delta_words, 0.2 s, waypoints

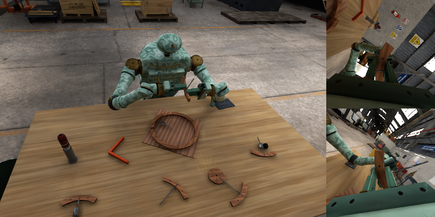R 150 563 822, 97 0 24, 14 -81 -57, 25. L 173 581 793, -97 0 -24, 9 -93 -36, 23. Base. Camera 1631, 4 66 75, 100 -6 0

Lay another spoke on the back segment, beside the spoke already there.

R left 1 away 1 close 25 L right 0 tipaway 0 close 23
